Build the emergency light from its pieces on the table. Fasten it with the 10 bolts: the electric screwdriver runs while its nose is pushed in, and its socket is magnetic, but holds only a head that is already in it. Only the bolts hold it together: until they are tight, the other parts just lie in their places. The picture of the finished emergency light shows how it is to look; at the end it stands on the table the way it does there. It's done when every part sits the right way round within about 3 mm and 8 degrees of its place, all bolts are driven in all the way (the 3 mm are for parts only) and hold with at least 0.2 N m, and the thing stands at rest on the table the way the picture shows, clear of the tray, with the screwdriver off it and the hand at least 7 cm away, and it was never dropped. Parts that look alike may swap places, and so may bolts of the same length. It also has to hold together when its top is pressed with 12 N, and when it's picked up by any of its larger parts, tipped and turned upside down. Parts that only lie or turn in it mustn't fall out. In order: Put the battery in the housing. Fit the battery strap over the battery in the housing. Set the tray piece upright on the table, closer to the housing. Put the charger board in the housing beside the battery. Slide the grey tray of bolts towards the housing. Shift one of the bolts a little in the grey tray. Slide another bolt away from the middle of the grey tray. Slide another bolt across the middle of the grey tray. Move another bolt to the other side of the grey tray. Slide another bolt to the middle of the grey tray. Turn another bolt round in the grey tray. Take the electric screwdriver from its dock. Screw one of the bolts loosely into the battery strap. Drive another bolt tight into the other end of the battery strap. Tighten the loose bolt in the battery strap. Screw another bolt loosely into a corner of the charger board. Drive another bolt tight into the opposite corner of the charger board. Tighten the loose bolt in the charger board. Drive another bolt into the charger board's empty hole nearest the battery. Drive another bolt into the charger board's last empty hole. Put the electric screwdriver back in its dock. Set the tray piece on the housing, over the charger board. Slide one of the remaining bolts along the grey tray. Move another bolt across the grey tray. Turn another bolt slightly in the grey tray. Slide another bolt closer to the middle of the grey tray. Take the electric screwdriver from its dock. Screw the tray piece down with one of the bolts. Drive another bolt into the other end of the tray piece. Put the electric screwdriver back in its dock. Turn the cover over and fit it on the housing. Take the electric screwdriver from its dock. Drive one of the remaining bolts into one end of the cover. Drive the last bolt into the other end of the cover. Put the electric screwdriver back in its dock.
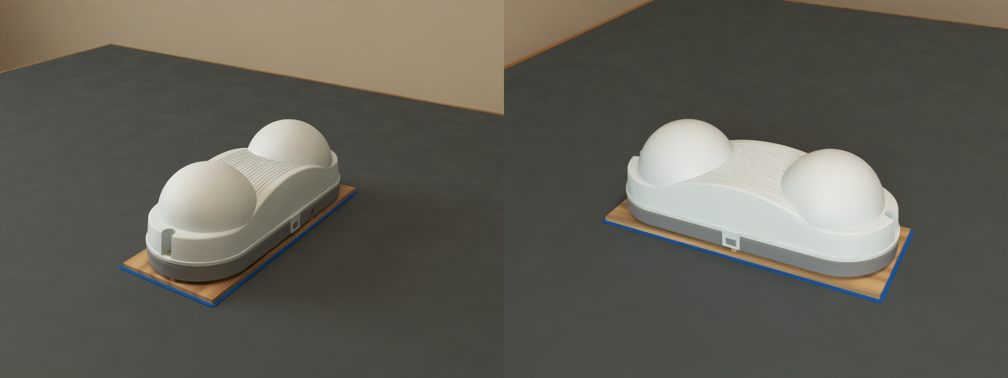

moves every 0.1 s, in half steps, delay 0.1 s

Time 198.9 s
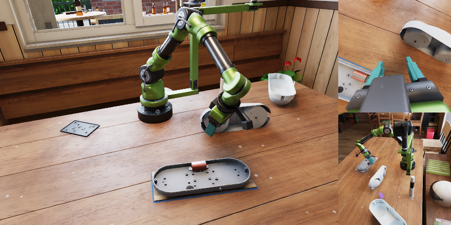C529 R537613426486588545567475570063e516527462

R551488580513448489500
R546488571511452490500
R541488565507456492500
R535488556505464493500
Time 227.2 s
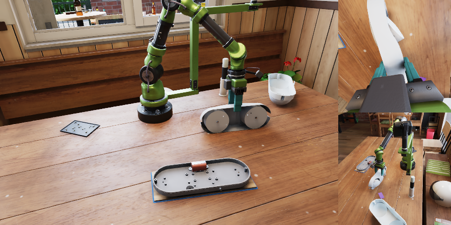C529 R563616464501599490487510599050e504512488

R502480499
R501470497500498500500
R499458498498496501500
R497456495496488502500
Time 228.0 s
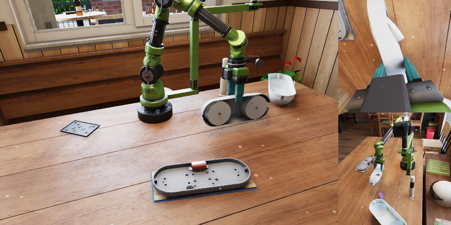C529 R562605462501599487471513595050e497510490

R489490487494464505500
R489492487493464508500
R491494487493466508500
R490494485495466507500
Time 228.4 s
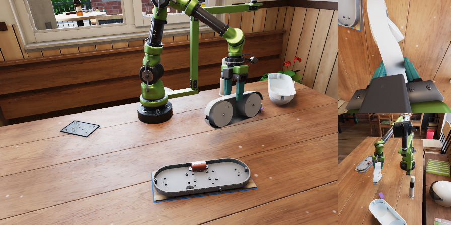C529 R560603459500598482444515582050e494509491

R488494486496464509500
R488494486496464509500
R488496486496466509500
R490496485496466509500
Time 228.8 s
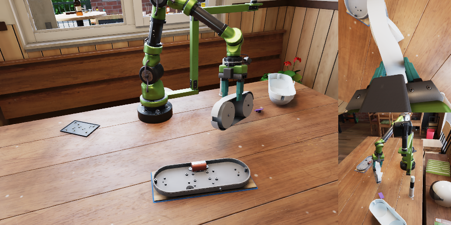C529 R557602456500598478423514563050e493509491

R490496485496464511500
R488496486496464511500
R488498486496466511500
R490498485495466512500
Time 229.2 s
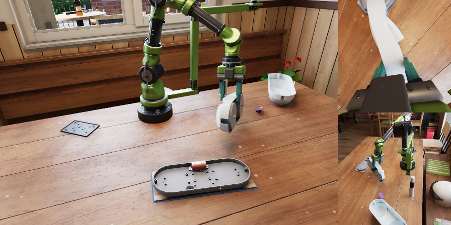C529 R555601453499597476410509542050e492509491

R490500485495466513500
R488500486497466513500
R488500484497466513500
R488498484497466513500
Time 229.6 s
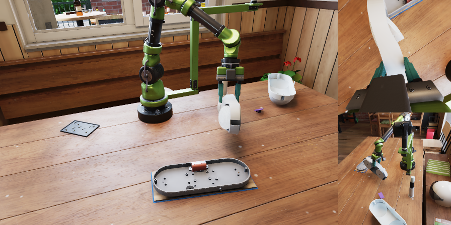C529 R552602449496596472401500513050e491509490

R490498485498468514500
R490498485498468514500
R490500485499466516500
R488502486499466516500
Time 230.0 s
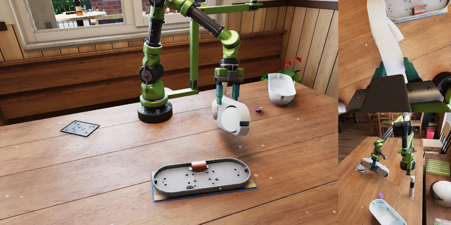C529 R550602445494595470401490487050e491509490

R490502485497468517500
R490502485497468517500
R490502485499468516500
R490502485500468518500
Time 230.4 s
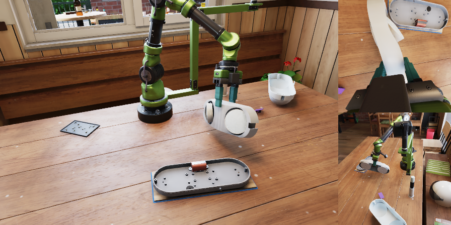C529 R548602442490594467410477462050e493509489

R490504485500468518500
R490504485500468518500
R490506485500468518500
R491508487501470520500
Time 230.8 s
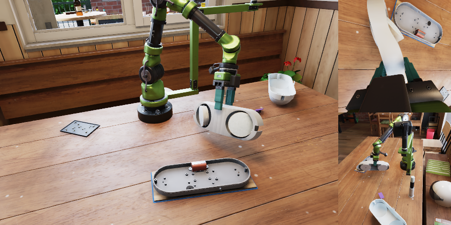C529 R545604439486592464427466441050e494509488

R492510488501470520500
R492514488501470520500
R490524489500472518500
R494532492500480513500
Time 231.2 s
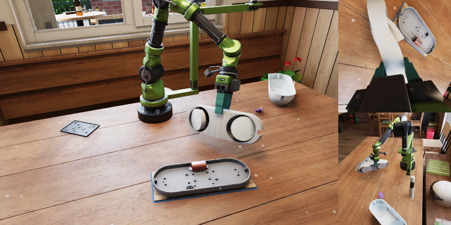C529 R543606436481590461449457426050e497510486

R498534496
R500526500499498503500
R500512500
hold
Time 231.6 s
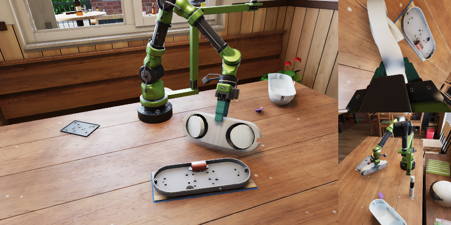C529 R543613434479589459459454421050e501512483

hold
hold
R500498500500500500500
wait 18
R500500500
R500504500
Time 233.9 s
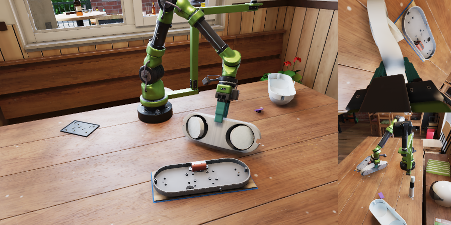C529 R543614434479589459459454421050e501512483

R502506504496500504500
R505506511485500510500
R511506517475500512500
R512508523471500514500
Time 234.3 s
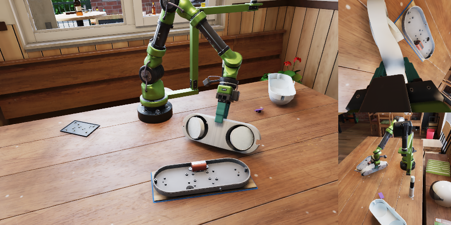C529 R543615435476586455460449424050e504513483

R512510525470500517500
R513510522469500518500e559530502
R513512522468500516500
R511514521468500516500e563542500
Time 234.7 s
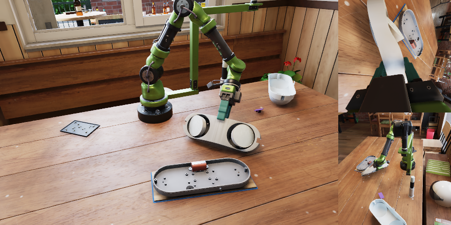C529 R546617440466570437468428438050e515518485

R511516521469500518500e564548499
R510518520469500518500e565554506
R510518520468500516500e564558513
R509518518468500516500e563564514
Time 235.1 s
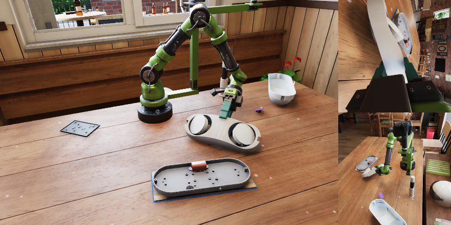C529 R548621445459547422478412458050e530529486

R507518514470500517500e556566510
R506518513474500515500e548566503
R505518511477500512500e537558497
R504514507482500509500e528548497
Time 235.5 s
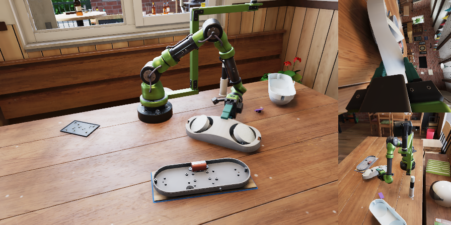C529 R550625449455523414489403479050e542543488

R502510504490500507500
R501504502495500503500
hold
hold
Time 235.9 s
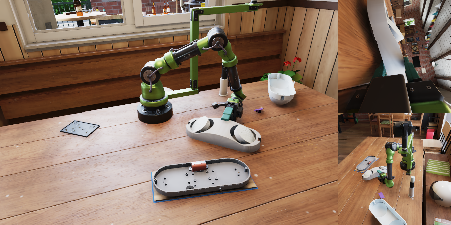C529 R551628450454513412494401488050e546550488

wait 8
R500500500500500500514
R500502500502500499507e498500487
R499502498504500498513
R499502498504500498500e496498478
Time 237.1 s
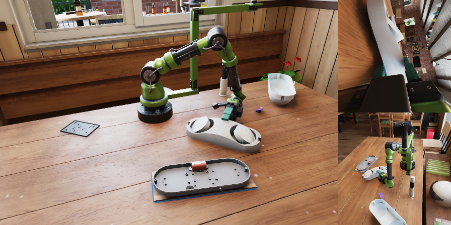C529 R551628450454514412493401487050e546550487

R499502498505500497500
R500502500
hold
hold
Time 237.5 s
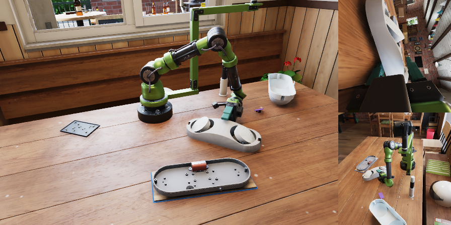C529 R551628449454518413492402484063e545549483

hold
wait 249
R507500514e503506496
R518500536e508516498
R526494552504502491500e502508495
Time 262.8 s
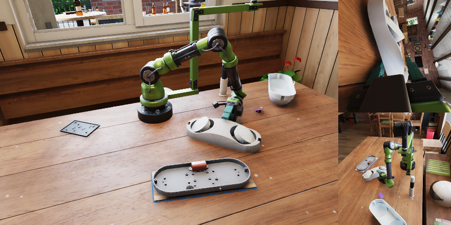C529 R552628452454518413492402484063e545550483

R529480564511502481484e491488487
R523464556518506469500
R511454541526508458500
R503448528533510454500e432434435
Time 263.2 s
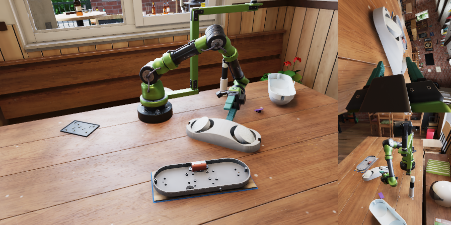C529 R557623464456535417473407474055e543547480

R499446521535514454500
R500446518536516455500
R505448520538516459500
R513452522539516461500e423474444
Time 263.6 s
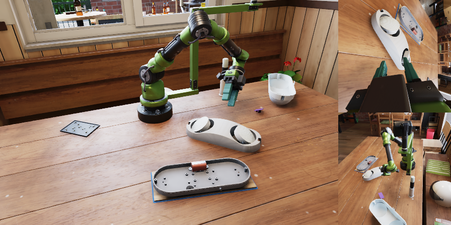C529 R557611469467569436441432456047e526533466

R522458527539518461500
R531468531539520463500
R541480533543520465500e466526441
R546490531543520465500
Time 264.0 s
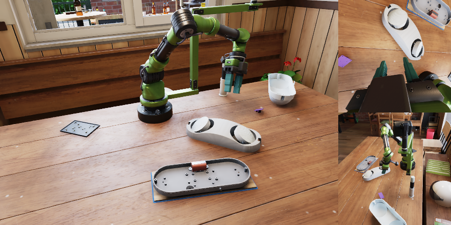C529 R563602475485592465419468451047e511529454

R548496530544520467500
R550502529545522469500
R549506527546524471500e489574438
R550512524547524472500
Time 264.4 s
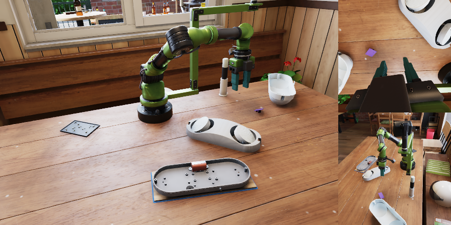C529 R574602482506600499408505461047e507540441

R549516523548524476500
R548522521549524478500
R548528516548524480500e488606457
R545534514549526482500
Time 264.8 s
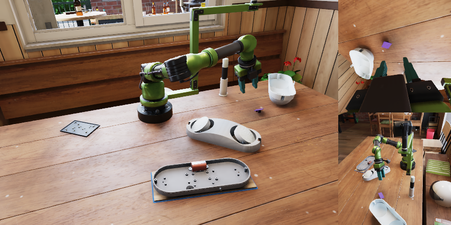C529 R584605486523593528406529482047e505559429

R543536510550526484500
R540540509552524488500
R537546506553522489500e478634495
R529550505547520492500
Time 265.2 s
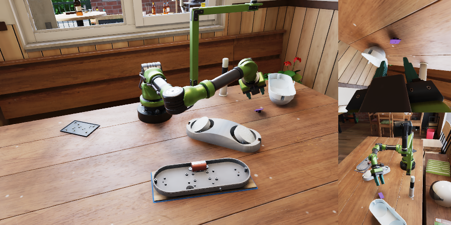C529 R594614489543570557410540518047e501584423

R524554504539516494500e478590509
R515552504525508496500e483548506
R507546501511504499500e490516503
R502530499
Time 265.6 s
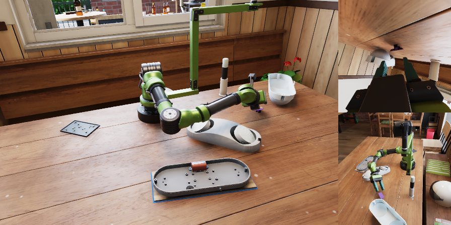C529 R599625490551552568414536537047e497605424

R500512500500500500500
R500502500
hold
hold
hold
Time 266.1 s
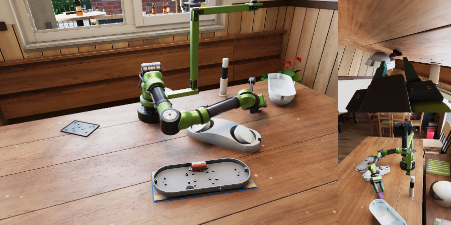C529 R599628490552552568414536537047e496605425

hold
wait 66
Re500482496
Re501450488
Re503428487
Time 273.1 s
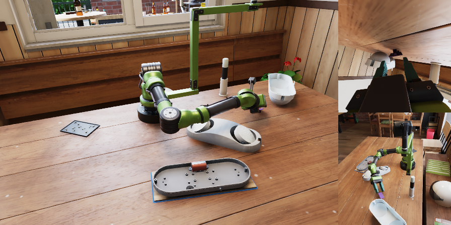C529 R599628490551552568414536537047e497604424

Re506424490
Re509426496
Re509432500
Re511438504
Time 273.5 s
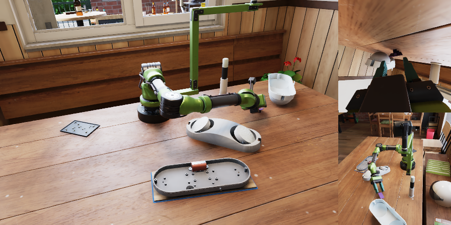C529 R599628490551552568414536537047e498588422

Re512442507
Re513446509
Re512450512
Re512454512
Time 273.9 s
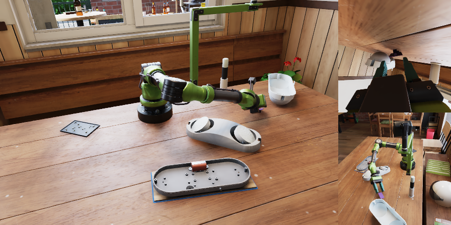C529 R599628490552552568414536537047e501575424

Re513458513
Re514458515
Re515460517
Re515462517
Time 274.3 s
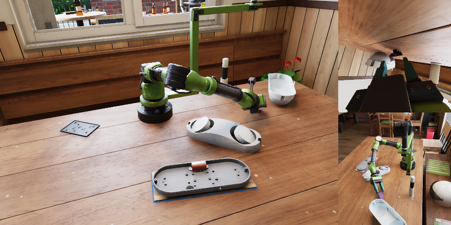C529 R599628490552552568414536537047e503565427

R500500500e516462519
Re518462522
Re519462524
Re520462526
